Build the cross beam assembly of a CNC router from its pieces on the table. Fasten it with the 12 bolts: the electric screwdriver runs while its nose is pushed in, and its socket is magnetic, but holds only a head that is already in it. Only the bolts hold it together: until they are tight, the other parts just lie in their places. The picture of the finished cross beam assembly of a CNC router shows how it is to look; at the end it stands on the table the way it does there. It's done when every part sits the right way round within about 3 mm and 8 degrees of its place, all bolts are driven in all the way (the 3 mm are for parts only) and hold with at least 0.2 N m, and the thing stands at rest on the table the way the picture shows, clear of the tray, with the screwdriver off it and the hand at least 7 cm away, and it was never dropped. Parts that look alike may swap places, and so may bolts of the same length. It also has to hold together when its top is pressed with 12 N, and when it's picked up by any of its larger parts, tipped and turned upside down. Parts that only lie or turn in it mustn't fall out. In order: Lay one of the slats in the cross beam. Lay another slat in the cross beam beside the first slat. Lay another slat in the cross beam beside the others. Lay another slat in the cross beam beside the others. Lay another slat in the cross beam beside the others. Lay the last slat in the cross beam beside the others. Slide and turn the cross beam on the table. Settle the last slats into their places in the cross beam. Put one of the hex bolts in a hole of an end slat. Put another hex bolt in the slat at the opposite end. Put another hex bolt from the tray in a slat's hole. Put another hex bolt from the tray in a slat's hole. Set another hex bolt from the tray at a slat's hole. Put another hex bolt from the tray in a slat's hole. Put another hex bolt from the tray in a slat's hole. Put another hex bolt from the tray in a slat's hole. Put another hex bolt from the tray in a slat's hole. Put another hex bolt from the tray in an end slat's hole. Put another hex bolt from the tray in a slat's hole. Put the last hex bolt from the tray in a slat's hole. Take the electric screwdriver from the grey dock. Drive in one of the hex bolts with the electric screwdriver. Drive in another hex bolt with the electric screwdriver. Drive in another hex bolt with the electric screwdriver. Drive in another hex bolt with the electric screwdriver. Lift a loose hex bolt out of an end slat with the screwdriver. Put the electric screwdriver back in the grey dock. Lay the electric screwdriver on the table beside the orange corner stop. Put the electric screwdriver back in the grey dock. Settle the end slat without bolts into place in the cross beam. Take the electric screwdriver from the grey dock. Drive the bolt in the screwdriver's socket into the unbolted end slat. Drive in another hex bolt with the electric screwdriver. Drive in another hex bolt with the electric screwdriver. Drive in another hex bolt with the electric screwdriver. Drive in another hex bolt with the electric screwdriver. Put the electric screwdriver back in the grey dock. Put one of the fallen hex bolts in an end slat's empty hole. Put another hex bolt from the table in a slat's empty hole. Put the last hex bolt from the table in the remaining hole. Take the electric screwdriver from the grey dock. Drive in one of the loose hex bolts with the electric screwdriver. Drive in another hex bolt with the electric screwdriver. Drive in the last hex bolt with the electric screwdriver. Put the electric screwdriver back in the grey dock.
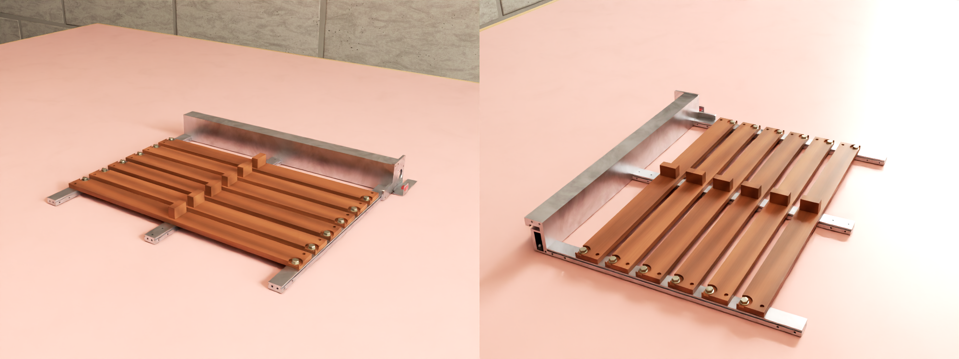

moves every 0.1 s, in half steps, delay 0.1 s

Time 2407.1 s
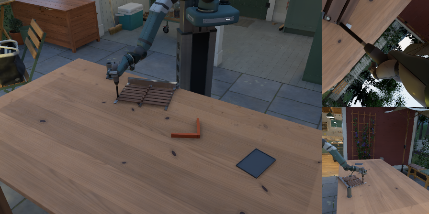C534 R425675598402513487514510402000t535563603i520536569m505534570e514595675

hold
R500506500
hold
hold
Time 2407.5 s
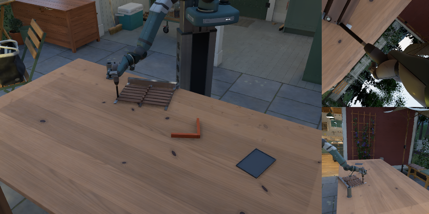C534 R425675598402513487514510402000t535563603i520536569m505534570e514595675

hold
hold
R500508500
hold
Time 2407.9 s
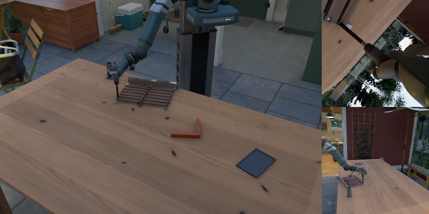C534 R425675598402513487514510402000t535563603i520536569m505534570e514595675

R501506502m501510487
hold
hold
hold
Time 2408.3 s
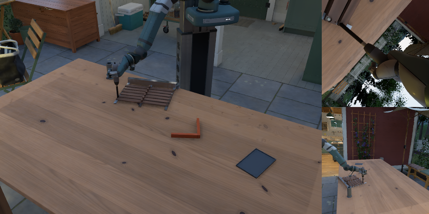C534 R425675598402513487514510402000t535563603i520536570m505535570e514596675

hold
hold
R500508500
hold
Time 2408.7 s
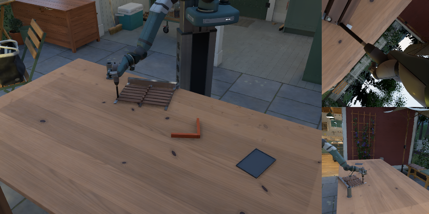C534 R425675598402513487514510402000t535563603i520536570m505535570e514596675

hold
hold
hold
hold
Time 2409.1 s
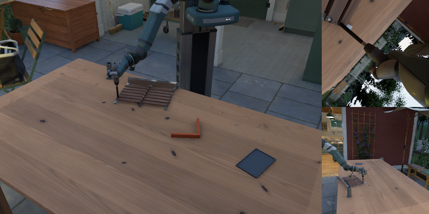C534 R425675598402513487515510402000t535563603i520536570m505535570e514596674

hold
hold
R499508503
hold
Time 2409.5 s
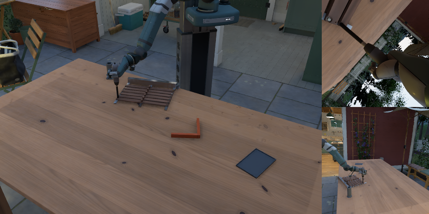C534 R425675598402513487515510402000t535563603i520536570m505535570e514596674

hold
hold
hold
R500508500
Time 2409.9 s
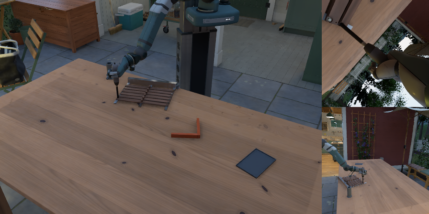C534 R425676598402513487514510402000t535563603i520536570m505535570e514596675

Rm501509487
Ri501510486
hold
R500508504
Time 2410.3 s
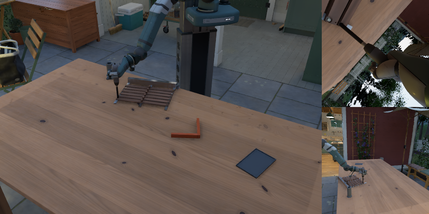C534 R425676598402513487515511402000t535563603i520537570m505535571e514596674

hold
R499508503m501509486
hold
hold
hold
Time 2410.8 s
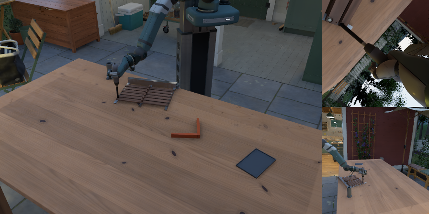C534 R425676598402513487515510402000t535563603i520536570m506535570e514596674

hold
hold
R501504502501500502500
R510502490507496508500
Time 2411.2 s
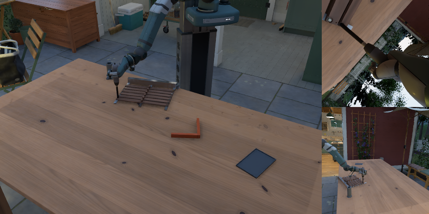C534 R425676598402513487515510402000t535563603i520536570m506535570e514596674

R525500475516490517500
R533500469521488523500
R535502468522486524500
R535506468522486524500
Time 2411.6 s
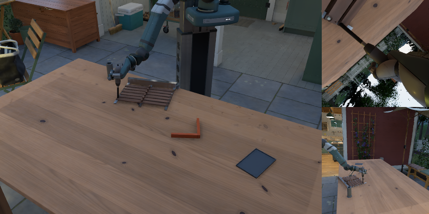C534 R429674593402504482518522404000t535563603i520536569m506535570e516596673

R537508471520488524500
R534508475519488522500
R530508479515490519500
R520504487508494511500
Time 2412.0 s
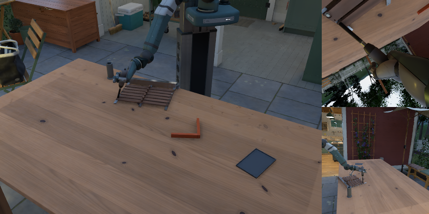C534 R437674587404490473521540411000t535563603i520536569m506535570e519597670

R507498496
R496490502498500496500
R489482506493504492500
R490482507493504492500m500509486
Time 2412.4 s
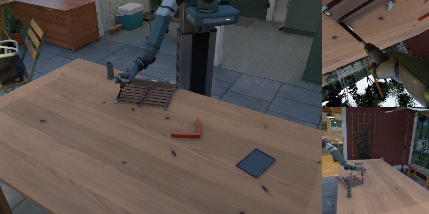C534 R439674585405487470521544413000t535563603i520536569m506534570e520597669

hold
hold
R499498498500500500500
Ri500511487
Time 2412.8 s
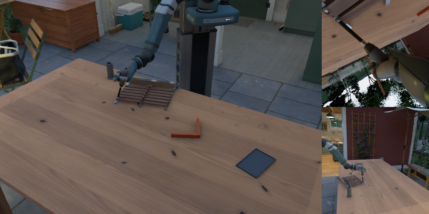C534 R437672586405490472521541411000t535563603i520536569m506534570e519595670

hold
Rm500509487
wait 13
Rm500510487
hold
hold
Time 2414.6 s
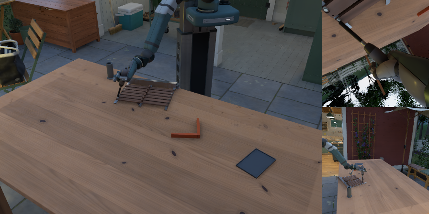C534 R437672586405489472521541411000t535563603i520536569m505534570e519595669

hold
hold
hold
hold
Rm501509487
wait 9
R501496502
R499478503499500498500
R499456503498502496500
R507438505497500495500
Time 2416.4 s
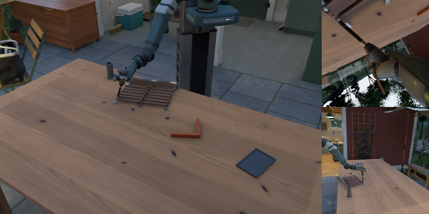C534 R437670586405489472521541411000t535563603i520536569m506534570e519594670

R521430509495500491500
R548446513493498490500
R570470517492496489500
R579486521492494489500
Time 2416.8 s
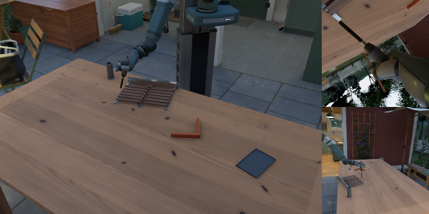C534 R443658588404493472524536410000t535563603i520536569m506534570e523579672

R581490524492494489500
R580496527491496487500m500510488
R580498527490496485500
R580500530490496485500
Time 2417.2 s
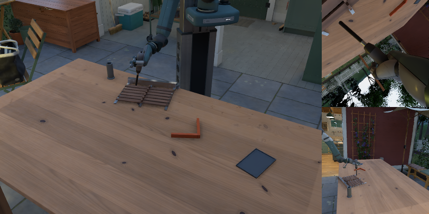C534 R461656593405500469530528409000t535563603i520536569m506535570e529569673

R579502533491494487500i500511487
R578502535491494487500m500509487
R579504537492494486500
R577506538493494488500
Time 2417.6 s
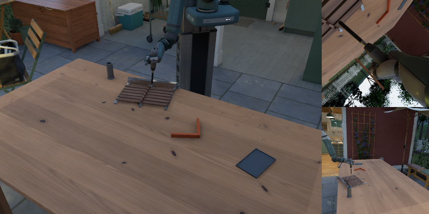C534 R478656600407507465536518408000t535563603i520536570m505535571e535562673

R573510538494494489500
R564522531496494493500
R549536524498494496500
R530546513
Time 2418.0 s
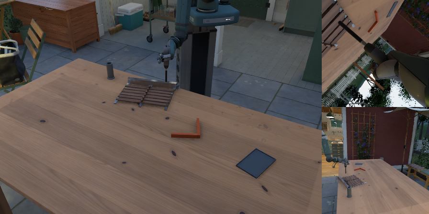C534 R495660608409512459542511410000t535563603i519537570m505535571e540561671

R514548509
R506540503
R503530501
R503516501m501509486
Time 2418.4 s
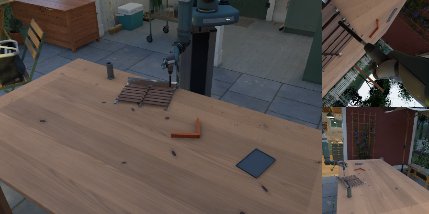C534 R498669609410512458543511410000t535563603i519537570m505535571e538567668

hold
Ri501511487
hold
hold
hold
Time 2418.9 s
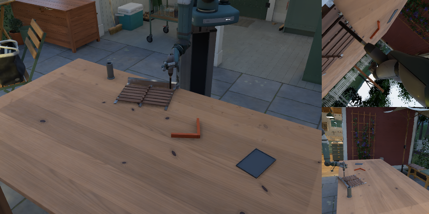C534 R498671609410512458543511410000t535563603i520536570m506535570e538569667

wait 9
R494502489
R485504476
R485508476499500498500
R492512486499500498500
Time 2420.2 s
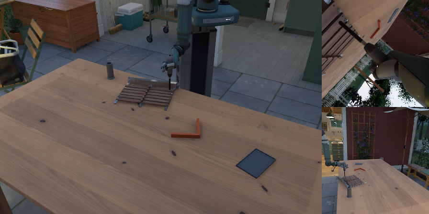C534 R497671607410512458543511410000t535563603i520536570m506535570e538570666

R497510495
hold
hold
hold
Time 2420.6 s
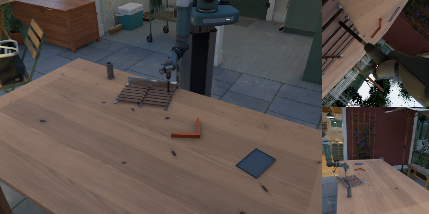C534 R495673605410512459543510410000t535563603i520536570m506535570e537573665

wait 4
R502500499
hold
R500500500
R500500500m500509486
hold
R500502500i501510486
hold
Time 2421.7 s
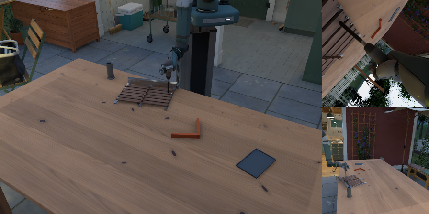C534 R495674605410512458543510410000t535563603i520536569m505534570e537573665

hold
R502500499m500509487
R502502499i500511487
hold
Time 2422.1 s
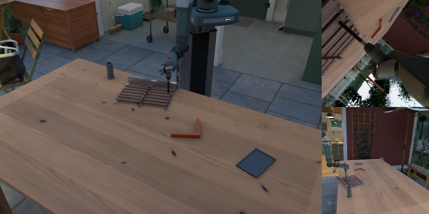C534 R495674605410512458543510410000t535563603i520536569m505534570e537574665

R501500502
R501500502
R500502500
hold
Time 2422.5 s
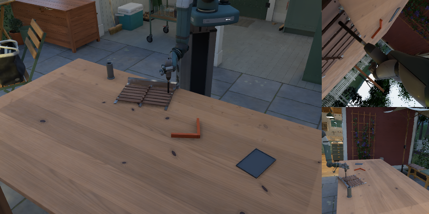C534 R495675605410512458543510410000t535563603i520536569m505534570e537574665

R501498502
hold
R500498500
hold
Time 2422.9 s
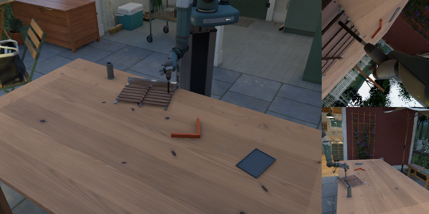C534 R495675605410512458543510410000t535563603i520536569m505534570e537574665

hold
Rm501510487
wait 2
R505486504
R510474510
R513476516
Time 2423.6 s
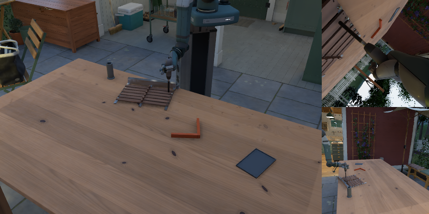C534 R496673605410512458543510410000t535563603i520536569m506534570e537573665

R515488519
R509496513500500500500m501510488
Ri501511487
hold
